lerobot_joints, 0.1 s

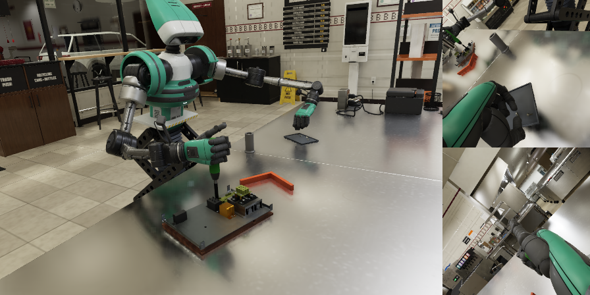R joints 11 34 22 89 118 -42 7, 577 -396 207, 50 87 6, 86 -50 11, 0, tips 66 95 80, 22 44 76, 5 42 75, -11 40 74, -29 45 75. L joints 76 41 -67 44 108 -95 -110, 555 326 30, 0 0 -100, 33 94 0, 3, tips 17 -34 107, 18 -61 108, 7 -43 75, -10 -41 66, -21 -39 60. Torso joints 208. Base. Camera 1034 -1159 484, -51 80 -32, 85 52 -6
{"right_j1.pos": 10.6, "right_j2.pos": 33.6, "right_j3.pos": 21.9, "right_j4.pos": 89.1, "right_j5.pos": 117.8, "right_j6.pos": -42.0, "right_j7.pos": 7.3, "right_grip.pos": 0, "right_thumb_x.pos": 66.1, "right_thumb_y.pos": 94.8, "right_thumb_z.pos": 80.1, "right_index_x.pos": 22.2, "right_index_y.pos": 44.3, "right_index_z.pos": 76.2, "right_middle_x.pos": 4.8, "right_middle_y.pos": 42.1, "right_middle_z.pos": 75.2, "right_ring_x.pos": -11.1, "right_ring_y.pos": 40.1, "right_ring_z.pos": 73.9, "right_little_x.pos": -28.7, "right_little_y.pos": 44.8, "right_little_z.pos": 74.9, "left_j1.pos": 76.0, "left_j2.pos": 41.2, "left_j3.pos": -67.0, "left_j4.pos": 43.9, "left_j5.pos": 107.7, "left_j6.pos": -95.0, "left_j7.pos": -110.0, "left_grip.pos": 3, "left_thumb_x.pos": 17.4, "left_thumb_y.pos": -33.8, "left_thumb_z.pos": 106.5, "left_index_x.pos": 18.3, "left_index_y.pos": -60.6, "left_index_z.pos": 107.9, "left_middle_x.pos": 6.6, "left_middle_y.pos": -43.1, "left_middle_z.pos": 74.6, "left_ring_x.pos": -9.7, "left_ring_y.pos": -40.7, "left_ring_z.pos": 65.8, "left_little_x.pos": -21.4, "left_little_y.pos": -39.2, "left_little_z.pos": 59.7, "t1.pos": 208.4, "forward.pos": 0.0, "left.pos": 0.0, "turn_left.pos": 0.0}

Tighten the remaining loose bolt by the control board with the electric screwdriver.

{"right_j1.pos": 10.5, "right_j2.pos": 33.7, "right_j3.pos": 21.9, "right_j4.pos": 89.2, "right_j5.pos": 117.7, "right_j6.pos": -41.9, "right_j7.pos": 7.5, "right_grip.pos": 0, "right_thumb_x.pos": 64.5, "right_thumb_y.pos": 95.2, "right_thumb_z.pos": 80.4, "right_index_x.pos": 22.5, "right_index_y.pos": 45.0, "right_index_z.pos": 72.3, "right_middle_x.pos": 4.7, "right_middle_y.pos": 43.2, "right_middle_z.pos": 71.4, "right_ring_x.pos": -11.3, "right_ring_y.pos": 41.0, "right_ring_z.pos": 71.7, "right_little_x.pos": -28.8, "right_little_y.pos": 44.8, "right_little_z.pos": 74.0, "left_j1.pos": 76.0, "left_j2.pos": 41.3, "left_j3.pos": -67.0, "left_j4.pos": 43.9, "left_j5.pos": 107.7, "left_j6.pos": -95.0, "left_j7.pos": -109.9, "left_grip.pos": 3, "left_thumb_x.pos": 17.4, "left_thumb_y.pos": -33.9, "left_thumb_z.pos": 106.5, "left_index_x.pos": 18.3, "left_index_y.pos": -59.8, "left_index_z.pos": 107.9, "left_middle_x.pos": 6.6, "left_middle_y.pos": -43.1, "left_middle_z.pos": 74.7, "left_ring_x.pos": -9.7, "left_ring_y.pos": -40.7, "left_ring_z.pos": 65.9, "left_little_x.pos": -21.2, "left_little_y.pos": -38.5, "left_little_z.pos": 59.1, "t1.pos": 208.4, "forward.pos": 0.0, "left.pos": -0.2, "turn_left.pos": 0.0}
